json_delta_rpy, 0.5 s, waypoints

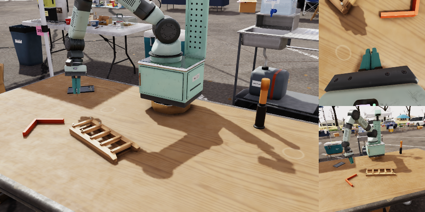R 282 -356 104, 25 17 -95, 63 -78 3, 6. Camera 1232 675 616, -78 -47 -40, -52 86 0

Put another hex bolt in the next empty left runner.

{"arm": {"position": {"x": 123.9, "y": 165.2, "z": -1.2}, "rotation": {"roll": -21.2, "pitch": 21.3, "yaw": 10.3}, "grip": 0.00}}
